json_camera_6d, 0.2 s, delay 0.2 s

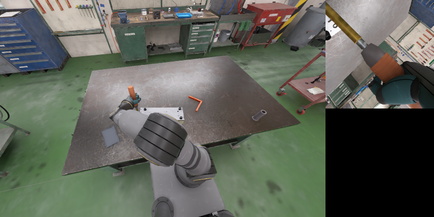R -127 -78 647, 72 -42 55, -69 -41 59, 0, tips 30 55 86, 17 30 59, 5 29 59. Base. Camera 1543, 0 -59 -80
{"arm": {"position": [-0.127, -0.078, 0.647], "rotation": [0.022, 0.809, 0.588, -0.690, -0.413, 0.594], "gripper": 0.000, "thumb": [0.030, 0.055, 0.086], "index": [0.017, 0.030, 0.059], "middle": [0.005, 0.029, 0.059]}, "base": [0.000, 0.000, 0.000]}

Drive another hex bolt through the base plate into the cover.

{"arm": {"position": [-0.123, -0.078, 0.660], "rotation": [0.020, 0.810, 0.586, -0.694, -0.410, 0.591], "gripper": 0.000, "thumb": [0.028, 0.058, 0.084], "index": [0.018, 0.038, 0.046], "middle": [0.004, 0.039, 0.047]}, "base": [0.000, 0.000, 0.000]}
